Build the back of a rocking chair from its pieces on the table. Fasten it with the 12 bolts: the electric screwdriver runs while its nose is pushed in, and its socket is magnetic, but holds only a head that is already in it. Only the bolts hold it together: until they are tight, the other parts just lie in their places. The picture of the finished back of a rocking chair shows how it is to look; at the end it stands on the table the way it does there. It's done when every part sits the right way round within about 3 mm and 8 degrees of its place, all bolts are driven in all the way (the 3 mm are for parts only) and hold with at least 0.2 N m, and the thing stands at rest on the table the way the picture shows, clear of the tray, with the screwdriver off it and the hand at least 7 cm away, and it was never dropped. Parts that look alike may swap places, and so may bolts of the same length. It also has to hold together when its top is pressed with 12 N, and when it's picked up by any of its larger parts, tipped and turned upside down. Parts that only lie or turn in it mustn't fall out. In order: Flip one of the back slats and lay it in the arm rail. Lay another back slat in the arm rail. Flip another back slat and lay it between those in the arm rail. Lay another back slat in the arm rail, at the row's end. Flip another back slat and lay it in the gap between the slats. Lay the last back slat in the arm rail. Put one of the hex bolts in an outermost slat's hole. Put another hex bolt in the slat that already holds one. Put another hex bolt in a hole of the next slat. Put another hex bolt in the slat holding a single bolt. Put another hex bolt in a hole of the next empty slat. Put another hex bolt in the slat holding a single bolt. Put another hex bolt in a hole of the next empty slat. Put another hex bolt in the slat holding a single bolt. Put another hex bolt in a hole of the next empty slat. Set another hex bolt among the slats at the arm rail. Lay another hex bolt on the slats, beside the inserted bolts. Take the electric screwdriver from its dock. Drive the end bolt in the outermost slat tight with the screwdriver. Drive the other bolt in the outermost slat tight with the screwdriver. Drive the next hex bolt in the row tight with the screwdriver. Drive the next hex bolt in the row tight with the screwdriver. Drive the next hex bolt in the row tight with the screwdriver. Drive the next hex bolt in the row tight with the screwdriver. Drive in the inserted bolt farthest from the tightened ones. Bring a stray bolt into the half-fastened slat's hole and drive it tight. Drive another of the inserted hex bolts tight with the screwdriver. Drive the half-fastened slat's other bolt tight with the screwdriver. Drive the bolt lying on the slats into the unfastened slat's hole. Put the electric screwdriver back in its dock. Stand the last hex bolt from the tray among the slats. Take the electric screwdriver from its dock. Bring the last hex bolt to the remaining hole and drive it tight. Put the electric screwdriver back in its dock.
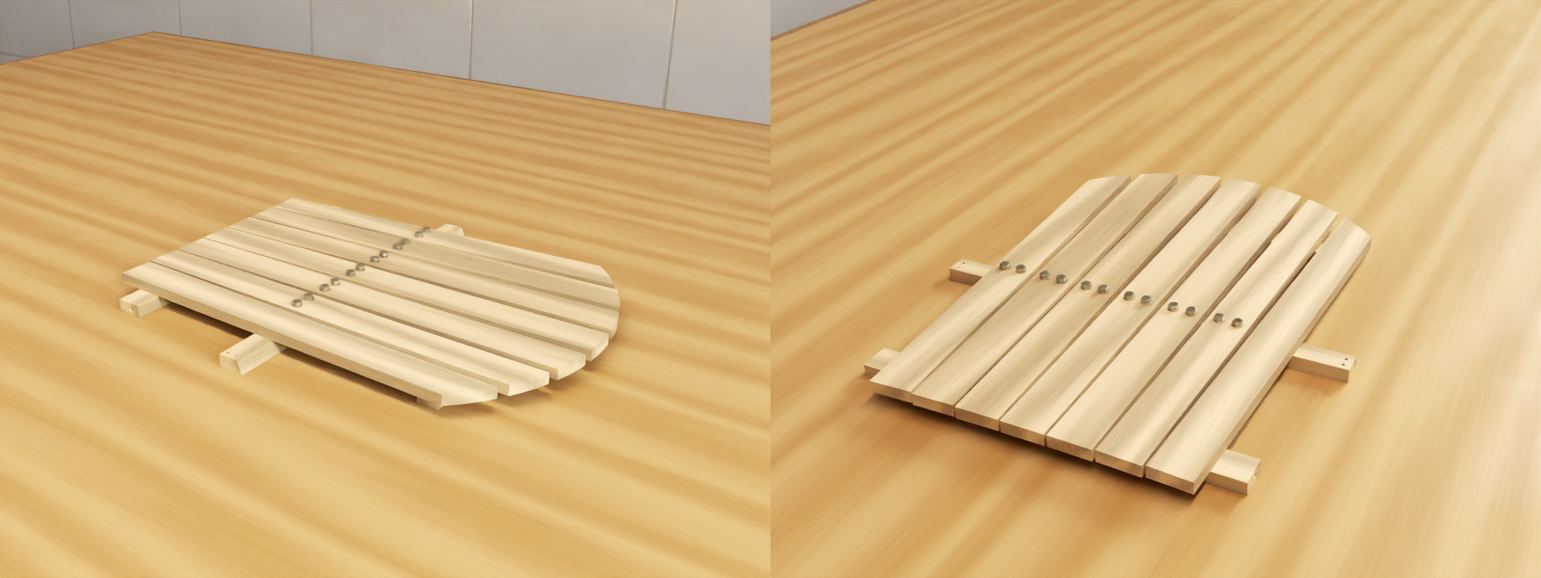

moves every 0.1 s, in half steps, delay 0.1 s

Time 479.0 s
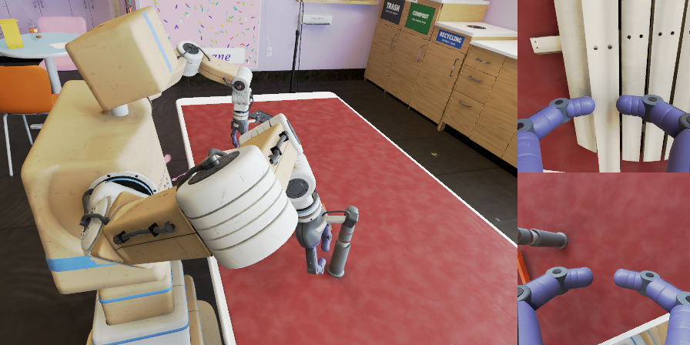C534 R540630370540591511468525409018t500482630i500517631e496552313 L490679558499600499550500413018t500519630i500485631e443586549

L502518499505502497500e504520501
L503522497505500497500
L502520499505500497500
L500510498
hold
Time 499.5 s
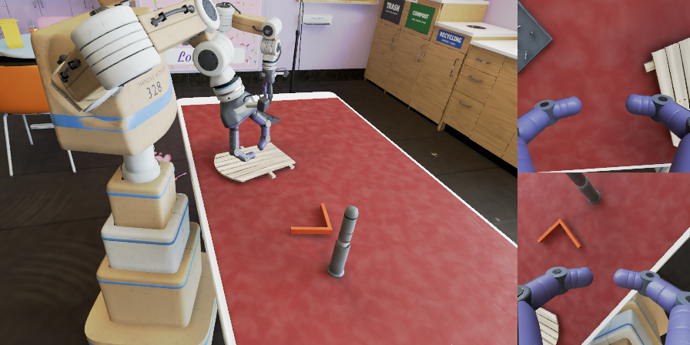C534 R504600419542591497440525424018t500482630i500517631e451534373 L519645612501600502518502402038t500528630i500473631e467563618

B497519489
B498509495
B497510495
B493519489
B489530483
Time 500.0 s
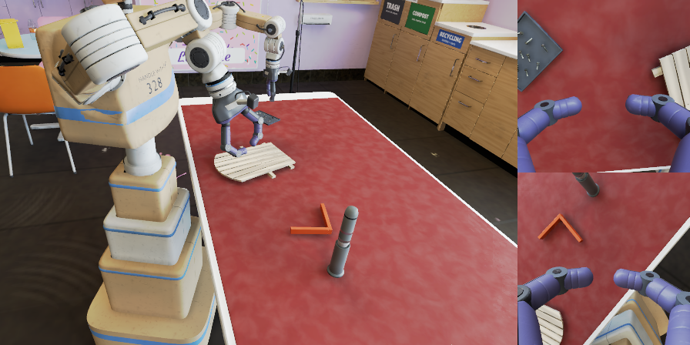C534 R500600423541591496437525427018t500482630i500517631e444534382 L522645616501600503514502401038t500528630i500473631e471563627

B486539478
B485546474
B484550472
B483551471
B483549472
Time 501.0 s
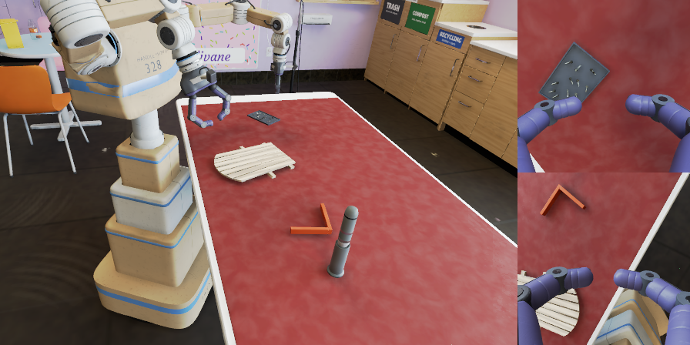C534 R478600454540591489426525437018t500482630i500517631e416534421 L531645641502600502498502400038t500528630i500473631e483563658

hold
hold
hold
hold
hold
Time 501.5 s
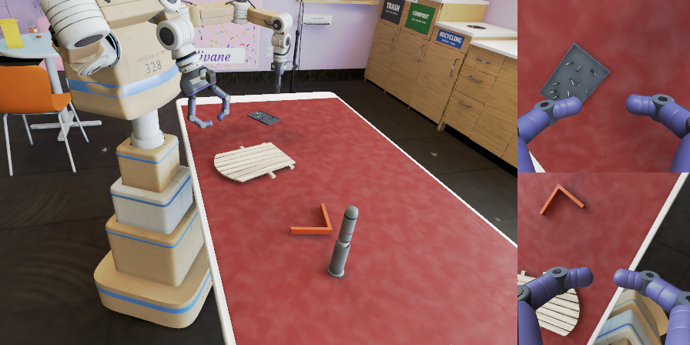C534 R478600454540591489426525437018t500482630i500517631e416534422 L531645641502600502498502400038t500528630i500473631e483563659

hold
hold
hold
hold
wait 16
R498500501t500496500i500504500 L496498499500498500500i500501500
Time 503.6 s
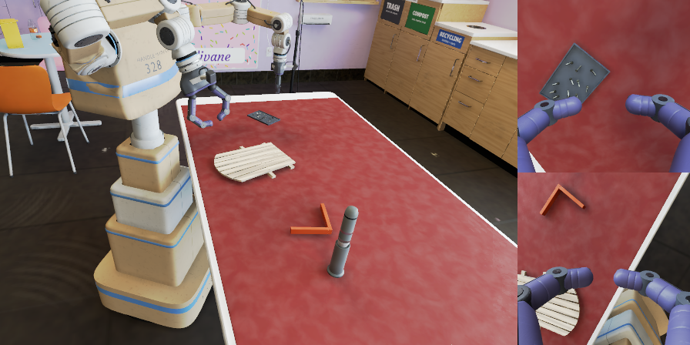C534 R478600454540591489426525437018t500482630i500517631e416534422 L531645641502600502498502400038t500528630i500473631e483563659

R500508508507506498500e502500500 L496500501500488500500
R501522519515514498500t500494500i500507500e500500500 L495504503500474500500t500497500i500502499e500494498
R506540534528522497500t500489500i500512500e504506499 L494508509499456498500t500495499i500505498e500488500
R510556550538530495500t500495500i500506500 L493512511499438498500t500493498i500508497e498486501
R513568561549538496500t500491503i500514508 L493514513499424498500t500493497i500511496e498492501
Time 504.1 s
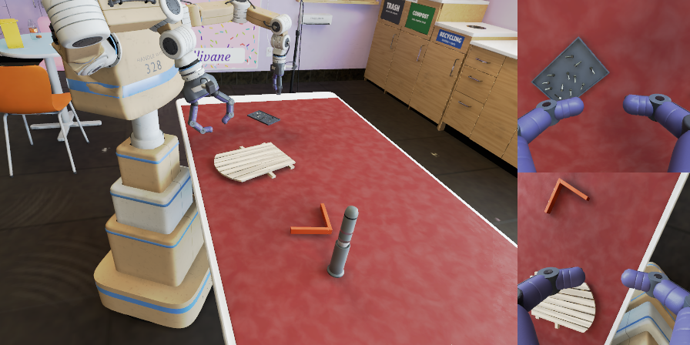C534 R479606460541591497420534451036t500473630i500526631e416534422 L530647642502600502522501402032t500524630i500476630e482562659

R515578570554544499500t500498501i500505503e526560486 L490516514499414498500t500496499i500506498
R513578569555544502500t500493506i500514512 L490516516499412498500t500495499i500507498
R512580573557544504500t500493507i500509507 L491518518498410500500t500497500i500503500
R512584575558544507500t500481513i500519509 L491520518498408500500t500495499i500506499
R512584575559542511500t500490508i500503504 L489520518499408498500i500503500
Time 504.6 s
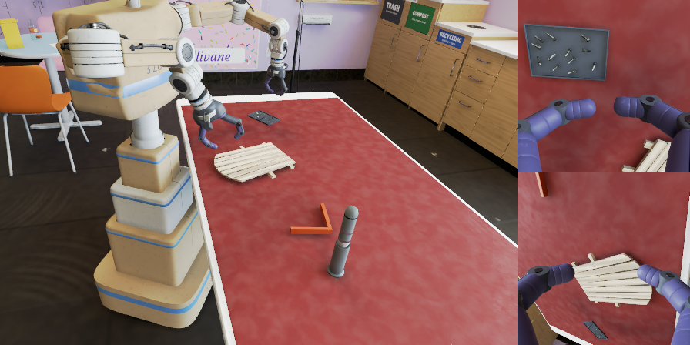C534 R484628479543587523410543506062t500463638i500542643e423549420 L529652646502600502585500448014t500516628i500486627e481563662

R515580572558540515500t500488506i500511503e518586501 L488518515499410498500t500495499i500506499
R515578570558540517500t500485502i500514501 L488518514497410497500t500497500i500502500e494514507
R515580572559538521500t500483501 L490520516499410498500t500495500i500505499
R513578569556536523500 L492518516499410498500t500497501i500502501
R509580564552532523500 L487522517499408498500t500496499i500505499
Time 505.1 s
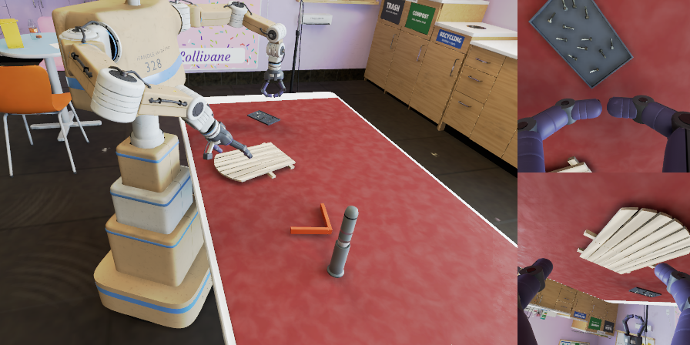C534 R488649499542576550416512553105t500439646i500561647e429570421 L527659651502600502596497527002t500510627i500491626e478568665

R509564554545526520500t500499500 L487516517497410497500t500498500i500502501
R507544537533518515500i500501500 L487516517497412497500t500503503i500496504
R504528524522512510500 L489518518497410497500t500504503
R501512511 L490518516496410499500
L490518514496410499500
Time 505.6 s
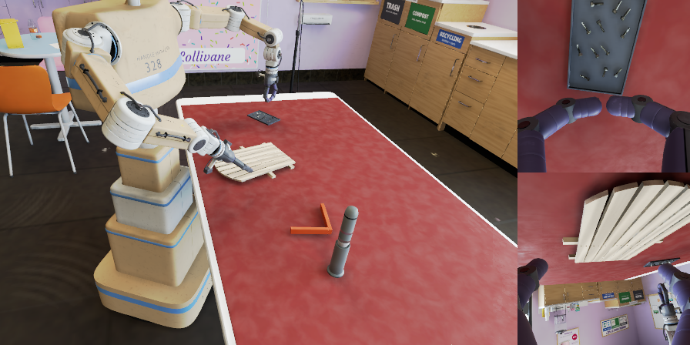C534 R491662511542565564428481566110t500436646i500563647e430589427 L525664656503600501544497590005t500511630i500490630e475572668

L488520515497408497500
R498498500500500500500 L488520515497412497500
L490518516497410497500
L492518515496408499500
L492518516496410499500e500510498
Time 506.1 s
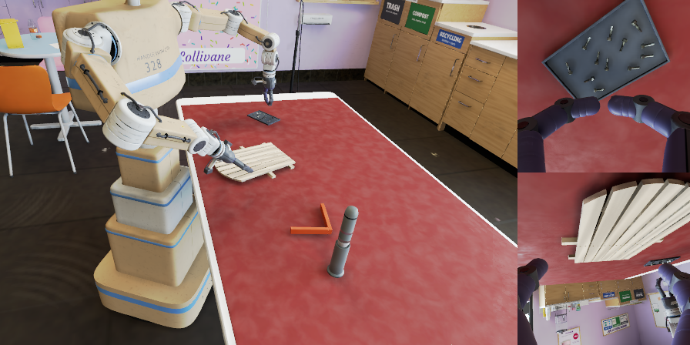C534 R491663511542565564428481566110t500436646i500563647e430590427 L523670661504600501464500593006t500512630i500489631e473577669

L492520516497410497500
R497496497 L492518516497410497500
L490518516497412497500
L490518516497410497500
R498498500 L490518516496412499500
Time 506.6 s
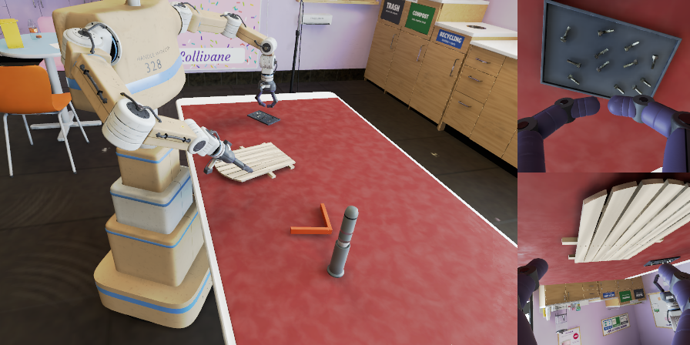C534 R491662511542565564428481566110t500436646i500563647e430590427 L521676666505600502407504536006t500512630i500489631e471580670

L491516512496420499500
L491512510497432497500
L492508508499450498500
L494502507499468498500
L498498501500486500500
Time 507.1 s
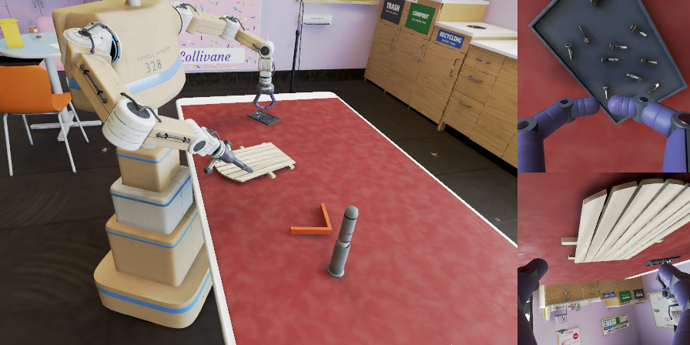C534 R491662511542565564428481566110t500436646i500563647e430590427 L519681669505600502403505475006t500512630i500489631e469584670

L496498499500496500500
hold
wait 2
L498496500
hold
hold
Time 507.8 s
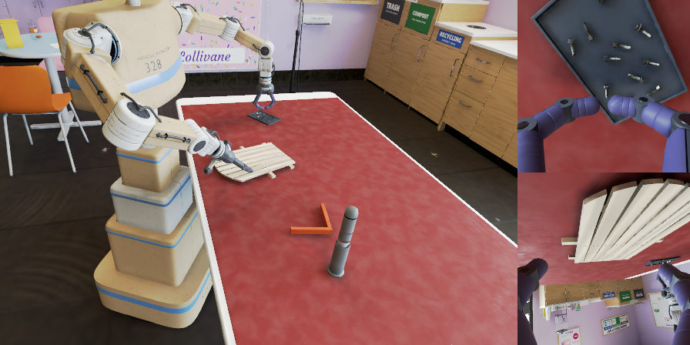C534 R491662511542565564428481566110t500436646i500563647e430590427 L519681669505600502404505472006t500512630i500489631e469584670

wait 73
L497502497
L494516499
L494524499
L496522499
L496518499
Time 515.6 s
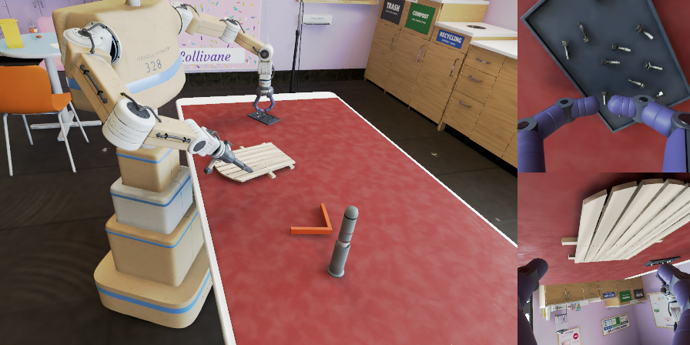C534 R491662511542565564428481566110t500436646i500563647e430590427 L519685669505600501404505472006t500512630i500489631e470586669

L498512500
L498506500
L498502500
hold
hold
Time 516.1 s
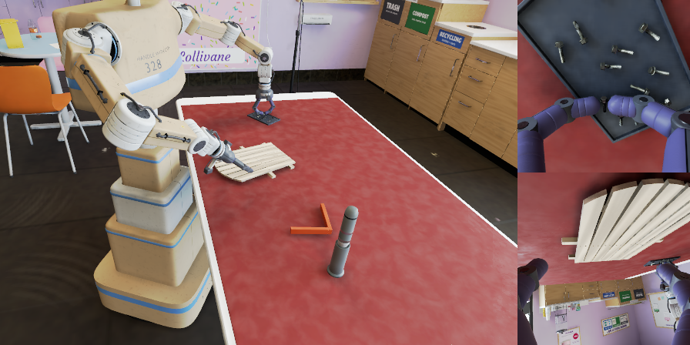C534 R491662511542565564428481566110t500436646i500563647e430590427 L519688669505600502404505472006t500512630i500489631e470588668

hold
hold
hold
hold
hold
hold
hold
hold
hold
hold
hold
hold
L497496497
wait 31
L497496497
hold
hold
hold
hold
hold
hold
hold
hold
hold
hold
hold
hold
hold
hold
hold
Lt500497500i500502500
Lt500494500i500505500
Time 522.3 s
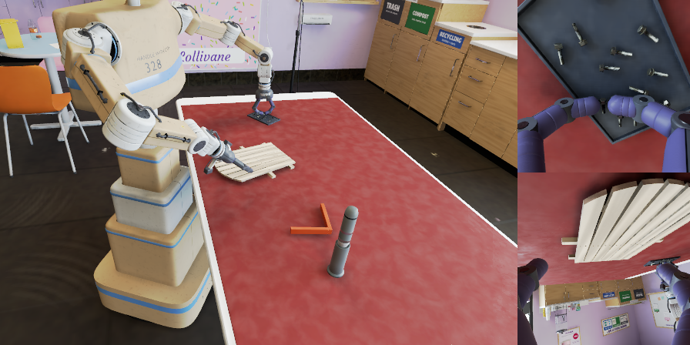C534 R491662511542565564428481566110t500436646i500563647e430590427 L519688669505600502404505472006t500512630i500489631e470588668

hold
Lt500498500i500502500
Lt500499499i500503498
Lt500499498
hold
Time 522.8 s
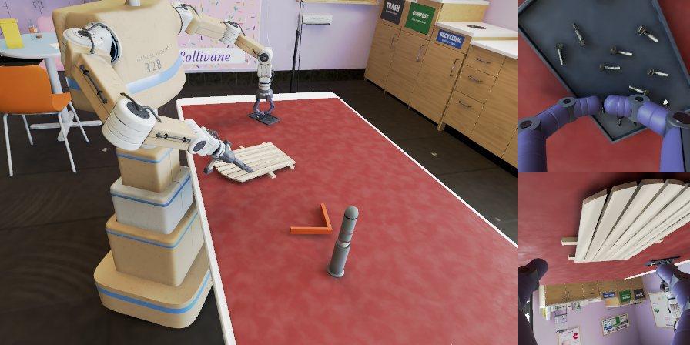C534 R491662511542565564428481566110t500436646i500563647e430590427 L519688669505600502404505472001t500509631i500491631e470588668

hold
hold
hold
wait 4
L499494498t500498498i500504497
L499488498t500497498i500506497
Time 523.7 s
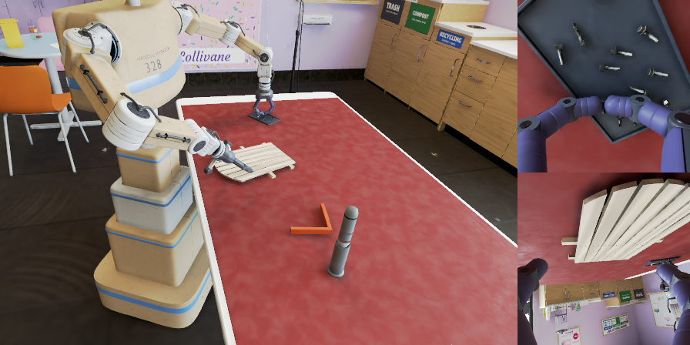C534 R491662511542565564428481566110t500436646i500563647e430590427 L519688669505600502404505472001t500509630i500491631e470588668

L496480499
L488472497t500496498i500506497
L485472494
Le500486508
hold
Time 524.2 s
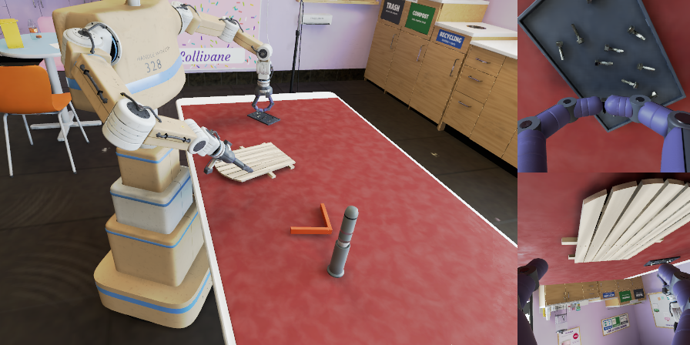C534 R491662511542565564428481566110t500436646i500563647e430590427 L517683668505600502404506472001t500509630i500491631e468585671

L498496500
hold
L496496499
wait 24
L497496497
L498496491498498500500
